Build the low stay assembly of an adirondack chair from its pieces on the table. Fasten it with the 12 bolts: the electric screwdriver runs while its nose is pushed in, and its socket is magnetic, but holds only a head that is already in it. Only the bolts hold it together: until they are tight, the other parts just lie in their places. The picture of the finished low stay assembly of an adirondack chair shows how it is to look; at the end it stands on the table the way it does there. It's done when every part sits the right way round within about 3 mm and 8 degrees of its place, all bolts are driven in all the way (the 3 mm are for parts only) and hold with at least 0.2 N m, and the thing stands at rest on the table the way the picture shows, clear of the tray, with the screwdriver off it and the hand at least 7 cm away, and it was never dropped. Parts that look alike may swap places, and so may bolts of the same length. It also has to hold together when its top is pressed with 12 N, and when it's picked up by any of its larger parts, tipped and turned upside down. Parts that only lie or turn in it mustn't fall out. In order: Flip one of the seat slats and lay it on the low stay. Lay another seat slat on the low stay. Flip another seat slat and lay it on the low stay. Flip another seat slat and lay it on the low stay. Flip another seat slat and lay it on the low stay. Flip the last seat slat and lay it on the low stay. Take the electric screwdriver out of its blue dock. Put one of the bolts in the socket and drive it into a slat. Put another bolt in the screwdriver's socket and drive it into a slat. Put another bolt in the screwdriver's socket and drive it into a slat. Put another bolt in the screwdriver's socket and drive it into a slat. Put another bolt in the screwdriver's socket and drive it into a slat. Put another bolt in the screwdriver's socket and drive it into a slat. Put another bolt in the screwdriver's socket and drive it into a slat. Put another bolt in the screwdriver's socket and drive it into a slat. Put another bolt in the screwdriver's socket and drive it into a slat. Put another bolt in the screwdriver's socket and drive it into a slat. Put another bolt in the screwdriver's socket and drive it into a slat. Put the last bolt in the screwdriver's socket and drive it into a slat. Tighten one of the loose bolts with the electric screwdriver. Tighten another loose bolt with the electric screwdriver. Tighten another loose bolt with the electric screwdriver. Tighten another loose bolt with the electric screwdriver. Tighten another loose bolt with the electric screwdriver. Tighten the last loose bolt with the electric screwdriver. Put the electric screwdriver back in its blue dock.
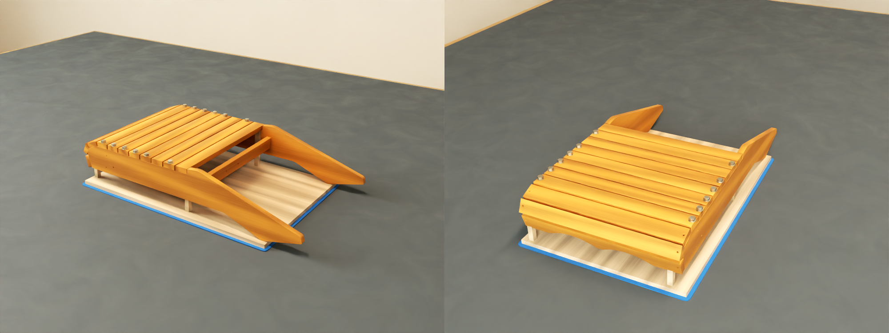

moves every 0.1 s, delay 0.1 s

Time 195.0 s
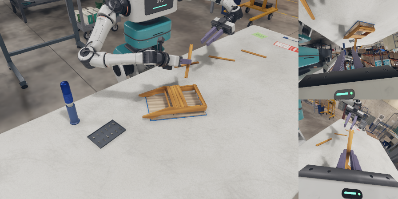C539 R549658515568551552571470436016e431637497 L572650554431548446562499421029e615618666

R498512480475491511500 L522520525515500481500
R499511479476490512500 L523520525516501481500
R498512478477489513500 L523520524516501481500
R497514477478487513500 L521520524515500481500
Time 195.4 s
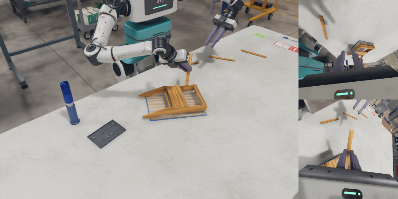C539 R549663507553575539583463457016e439631492 L581659564447574458561500421029e616614667

R497516478479486513500 L521519524515500481500
R497518478480486514500 L522519524515500481500e504495490
R497520478481486515500e532485498 L523517523515500481500
R497521479483486515500 L523515523514500482500e503498489
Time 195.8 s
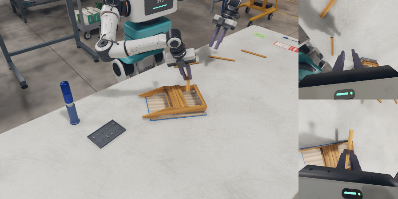C539 R547671495527595517596475490016e457623490 L592669577475595480562500421029e617611663

R498519481485488514500 L520513521512500485500
R499518485488490512500 L516511518510500488500
R500512488491492509500 L512506512508500490500
R498508491494494506500 L507505509506500493500
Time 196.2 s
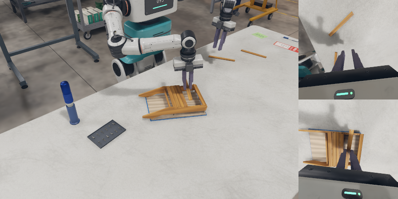C539 R547679488507600502599492510016e466620490 L600673585494600496562501421029e618612661

R498504495496497503500 L504503505
R499502498 L501501502501501499500
R501500500500500500500
hold
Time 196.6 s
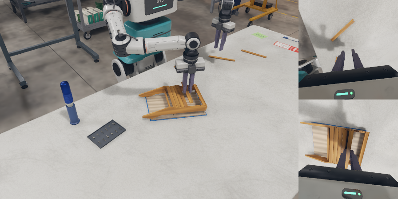C539 R546681486502600496599499515016e469620491 L602675587500600501561501421029e618612659

hold
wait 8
R499501500
R498506501501500501500
R497510501
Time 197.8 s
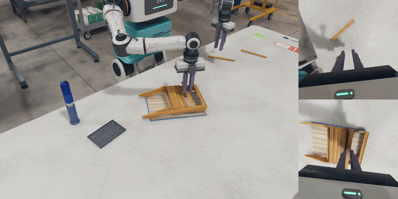C539 R546681486501600496599499515016e469620491 L602675587500600501561501421029e618612659

R498509501501499501500
R498507500
R499505500
R499504500
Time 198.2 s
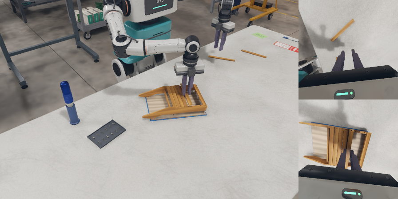C539 R545685486500600498599500516016e469621491 L602675587500600501561501421029e618612659

hold
hold
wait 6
R499500500
hold
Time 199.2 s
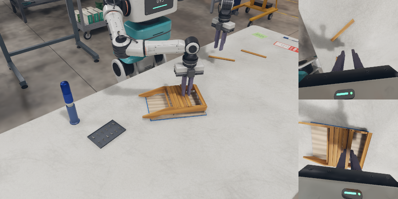C539 R545686486500600498599500516016e469622491 L602675587500600501561501421029e618612659

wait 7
R500500500500500500506
hold
hold
hold
hold
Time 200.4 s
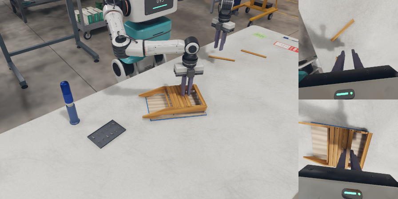C539 R544686486500600498599500516022e469622491 L602675587500600501561501421029e618612659

hold
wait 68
R500498500 L502502502500503500500
R499490500 L506508508500512500500
R499482500 L511515514500522500500
